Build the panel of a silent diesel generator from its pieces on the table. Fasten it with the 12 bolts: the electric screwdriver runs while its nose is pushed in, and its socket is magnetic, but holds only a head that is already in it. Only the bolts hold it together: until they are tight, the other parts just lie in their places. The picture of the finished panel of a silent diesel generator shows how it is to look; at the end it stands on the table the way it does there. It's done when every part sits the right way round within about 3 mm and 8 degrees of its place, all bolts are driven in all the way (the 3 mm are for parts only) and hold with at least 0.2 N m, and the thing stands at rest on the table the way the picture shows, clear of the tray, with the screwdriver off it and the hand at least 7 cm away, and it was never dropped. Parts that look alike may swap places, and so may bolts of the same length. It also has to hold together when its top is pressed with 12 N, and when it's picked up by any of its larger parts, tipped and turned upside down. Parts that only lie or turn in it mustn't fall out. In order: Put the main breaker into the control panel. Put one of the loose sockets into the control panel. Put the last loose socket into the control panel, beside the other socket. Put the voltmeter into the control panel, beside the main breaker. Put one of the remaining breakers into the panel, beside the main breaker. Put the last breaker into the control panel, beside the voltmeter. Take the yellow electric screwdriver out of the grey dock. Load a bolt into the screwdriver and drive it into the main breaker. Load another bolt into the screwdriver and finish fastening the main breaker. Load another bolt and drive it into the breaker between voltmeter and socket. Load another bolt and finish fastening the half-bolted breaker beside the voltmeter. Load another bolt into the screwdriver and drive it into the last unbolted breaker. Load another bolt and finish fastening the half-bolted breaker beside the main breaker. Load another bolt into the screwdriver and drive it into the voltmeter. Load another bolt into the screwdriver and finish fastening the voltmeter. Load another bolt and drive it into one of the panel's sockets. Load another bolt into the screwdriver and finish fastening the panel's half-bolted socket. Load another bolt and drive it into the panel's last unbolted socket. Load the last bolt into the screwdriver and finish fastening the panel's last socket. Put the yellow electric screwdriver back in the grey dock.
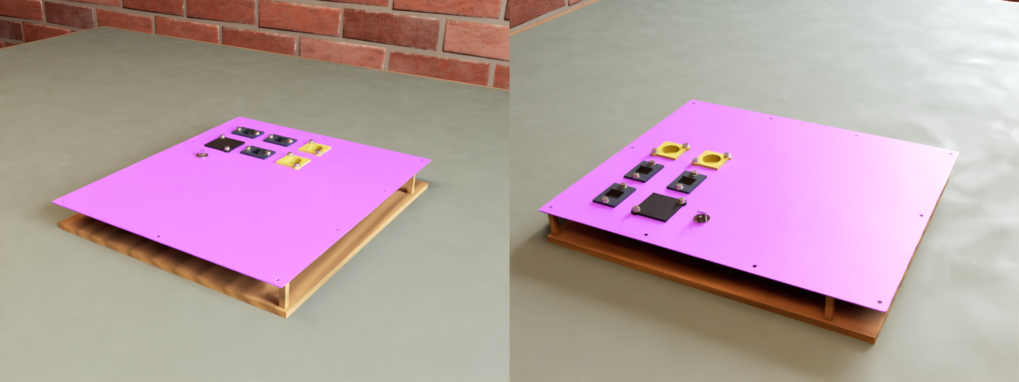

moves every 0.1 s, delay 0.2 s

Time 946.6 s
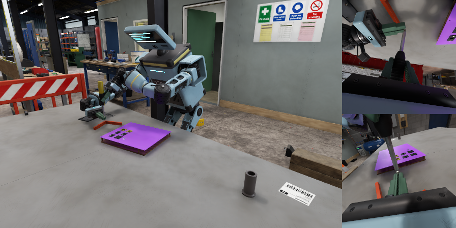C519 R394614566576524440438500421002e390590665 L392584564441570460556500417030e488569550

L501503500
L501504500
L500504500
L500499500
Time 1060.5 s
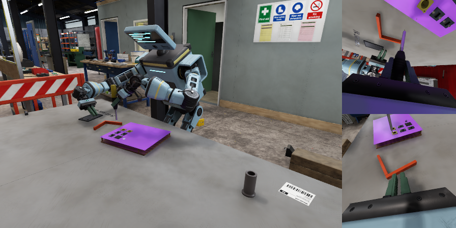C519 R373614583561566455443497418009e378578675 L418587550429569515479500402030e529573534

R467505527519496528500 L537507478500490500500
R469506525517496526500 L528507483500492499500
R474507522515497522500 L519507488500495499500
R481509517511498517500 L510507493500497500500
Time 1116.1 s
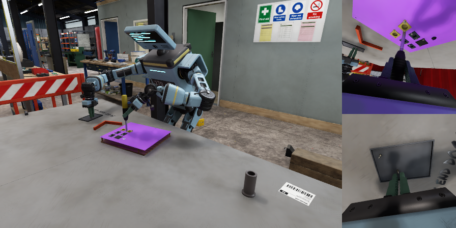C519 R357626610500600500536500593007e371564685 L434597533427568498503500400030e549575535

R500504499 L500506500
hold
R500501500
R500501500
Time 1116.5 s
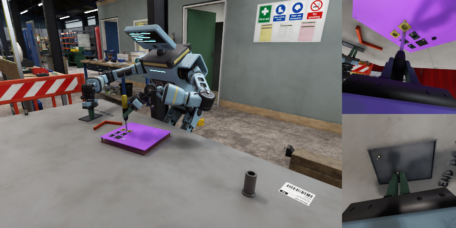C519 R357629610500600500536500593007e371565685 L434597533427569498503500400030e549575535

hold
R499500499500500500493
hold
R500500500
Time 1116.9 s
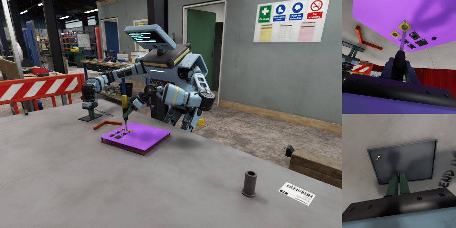C519 R357629610500600500536500593007e371566685 L434597533427569498503500400030e549575535

hold
R500500500
hold
hold
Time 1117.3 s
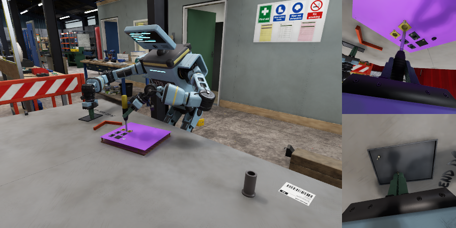C519 R357629610500600500536500593002e371566685 L434597533427569498503500400030e549575535

L501506500
hold
hold
hold
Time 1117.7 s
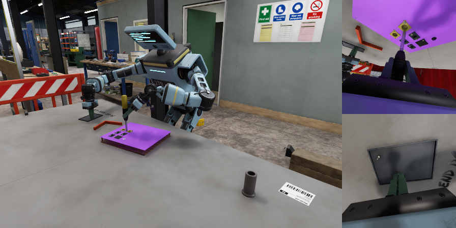C519 R357629610500600500536500593002e371566685 L434598533427569498503500400030e549575535

hold
hold
L500506500
hold
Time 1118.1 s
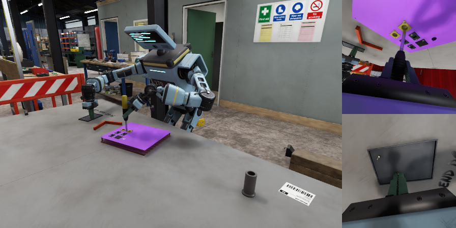C519 R357629610500600500536500593002e371565685 L434598533427568498503500400030e550575535

hold
hold
hold
L500506500
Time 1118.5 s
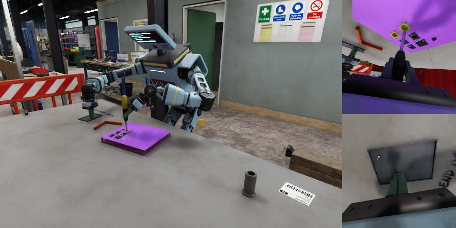C519 R357629610500600500536500593002e371565685 L434598533427569498503500400030e549575535

hold
hold
hold
hold
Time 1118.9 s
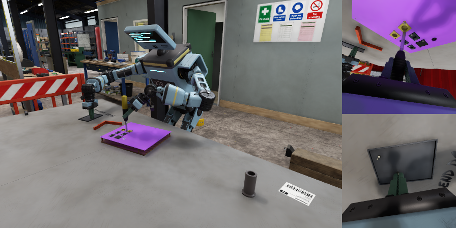C519 R357629610500600500536500593002e371565685 L434598533427569498503500400030e549576535

hold
hold
hold
hold
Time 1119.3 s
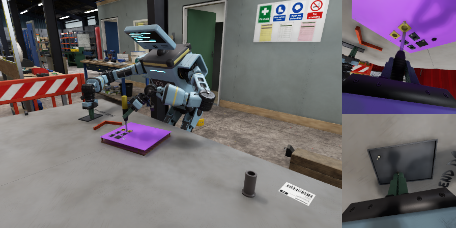C519 R357629610500600500536500593002e371565685 L434598533427569498503500400030e549576535

hold
L501505500500501499500
hold
hold
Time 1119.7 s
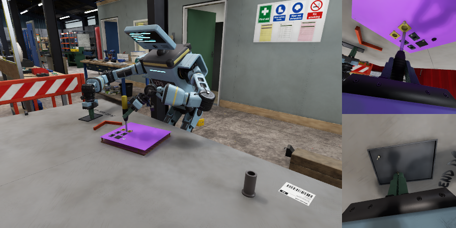C519 R357629610500600500536500593002e371565685 L434598533427569498503500400030e549576535

hold
L500505500
L500502500
L500499500
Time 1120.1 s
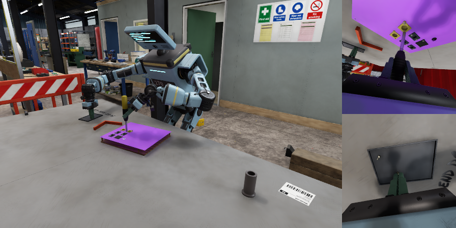C519 R357629610500600500536500593002e371565685 L434598533427569498503500400030e549576535

L500499500
hold
hold
hold
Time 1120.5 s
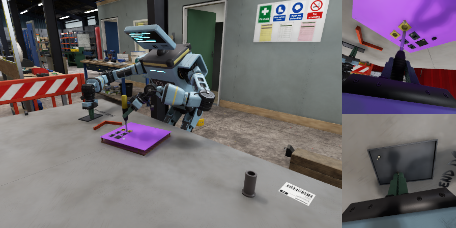C519 R357629610500600500536500593002e371566685 L434597533428569498503500400030e549575535

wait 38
R500499500 L500496500
R500495500 L499486500
R500491499500499500500 L497474501
R501488499498497501500 L493466503500498501500
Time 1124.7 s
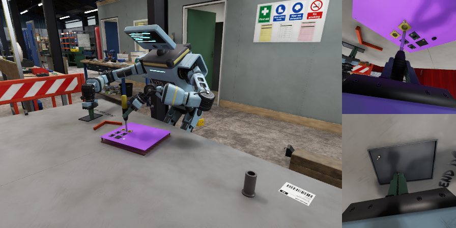C519 R357629610500600500536500593002e371565685 L434597533428570498503500400030e549575535

R502487496496494503500 L488468507500496501500
R503487493492489505500 L481470512500494500500
R504489489488483506500 L475474518500491500500
R505493486485479508500 L470479523499488500500
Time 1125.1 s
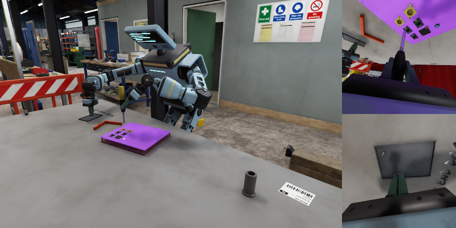C519 R358623608497600495529505596002e370564686 L430584535428569495507501400030e543572533

R506496483483476509500 L466482527499486500500
R507498483483474510500 L463486529500485501500e444493509
R508497484482474510500 L462491531500484501500
R509496484482474510500 L462497531500484500500
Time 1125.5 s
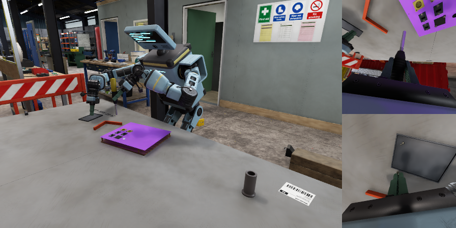C519 R360621603491596474500526597002e369564694 L418576544430570484523500403030e523570534

R509495484482475510500 L465504529500485500500
R511495483482475510500e501505515 L469510526500487500500
R511496484482474510500 L475513521499489500500
R511495485482474510500 L483514515499492500500
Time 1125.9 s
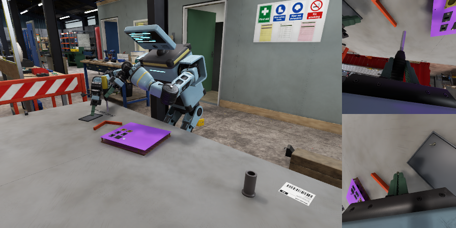C519 R364619595494582443453548574002e370567702 L399575559437570466548500412030e498568542

R510495486482475509500 L490512510500496501500
R510496487484478509500 L496507504
R509497488486480508500e507518499 L499504501500500500500
R509496489486480508500e511529496
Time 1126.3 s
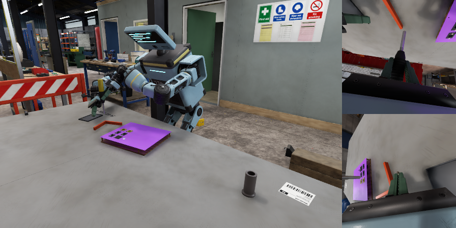C519 R368617588509564424424554536002e371570706 L393581564441569459556500417030e488570550

R510497490485479508500e515535493
R510497490485478509500e517535487
R511496489484477510500
R513496489483476510500
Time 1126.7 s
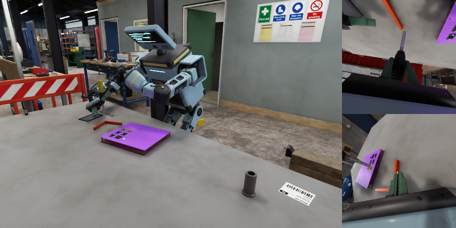C519 R373616583528548417413549499002e375582704 L392582564441569459556500417030e488571551

R512496489483475510500
R513496489482474511500
R514496489482474511500 L500500500
R514497490484476510500
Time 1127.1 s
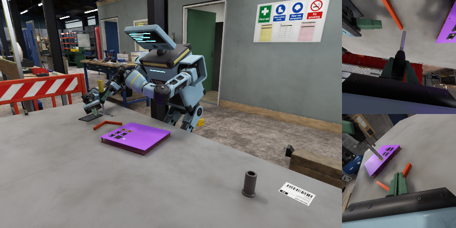C519 R377614579549535420414533461002e381591693 L392582564441569459556500417030e488571551

R515499489487481508500
R516499487490486506500
R517500486494491504500
R518500486497495503500
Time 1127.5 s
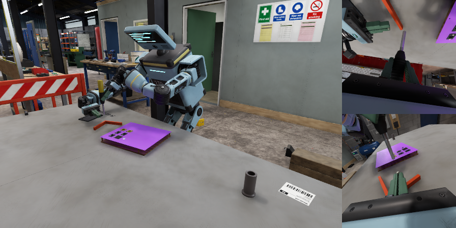C519 R384613573572525436433506426002e385590675 L392582564441569459556500417030e488571551

R517501487
R514501488
R511501491500500500500
R507500495
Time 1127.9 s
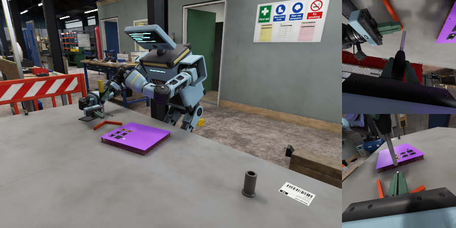C519 R391613567576524440438500422002e388588667 L392582564441569459556500417030e488571551

hold
hold
hold
hold
hold
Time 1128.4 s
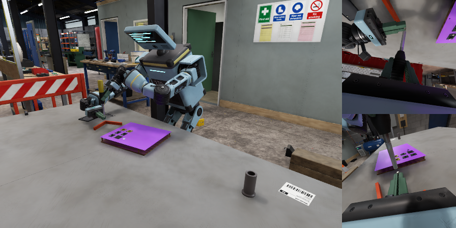C519 R394613565576524440438500422002e389589665 L392582564441569459556500417030e488571551

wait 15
L501500500
L501502500
L500503500
L499503500
L500503500
L500504500
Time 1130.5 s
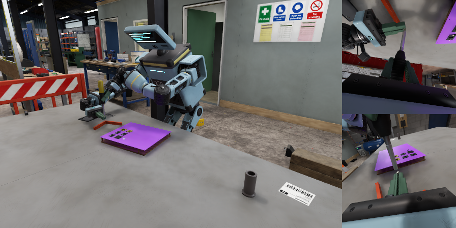C519 R394613565576524440438500422002e389589665 L393583564441569459556500417030e488571551

L500504499
L500504500
L500504500
L500499500
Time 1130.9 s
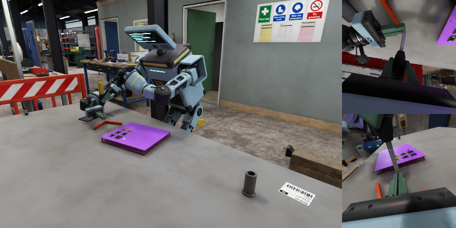C519 R394613565576524440438500422002e389589665 L392585564441569459556500417030e488572551

hold
hold
hold
hold
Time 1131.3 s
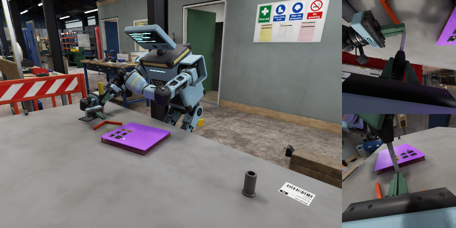C519 R394613565576524440438500422002e389589665 L392585564441569459556500417030e488573551

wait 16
L500500501
L500500501500501500500
L501500501500504500500
L500499501500508500500
L500500501500512500500
L499500501500515500500
L499500501500517500500
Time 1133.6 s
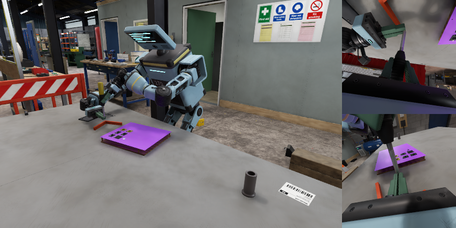C519 R394613565576524440438500422002e389589665 L392585564438569463551500414030e490573550

L500500501500518500500
L501500501500518500500
L501500501500518500500
L500499501500518500500
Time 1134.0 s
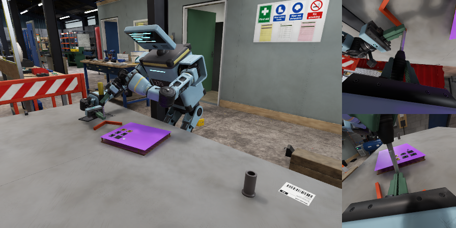C519 R394613565576524440438500422002e389589665 L392585565431570480528500404030e496573546

L500499501500517500500
L500499502500518500500
L500499502500518500500
L501500501500518500500
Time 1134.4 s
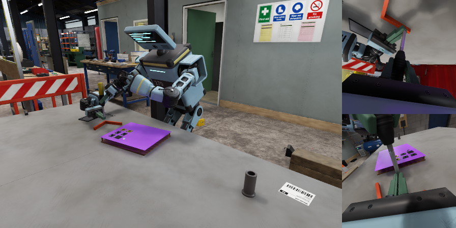C519 R394613565576524440438500422001e389589665 L392586565428569497504500400030e501573543

L501500501500518500500
L501500501500518500500
L501500502499518500500
L501500502499518500500
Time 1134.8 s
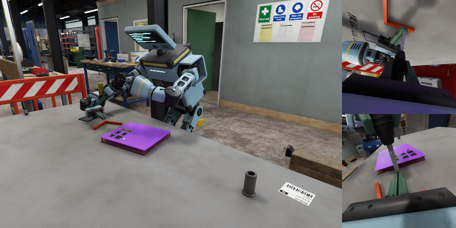C519 R394613565576524440438500422001e389589665 L392586566431569520473500404030e502572542

L501500501500517500500
L501500501500518500500
L500500501500509500500
L500500500500493500500
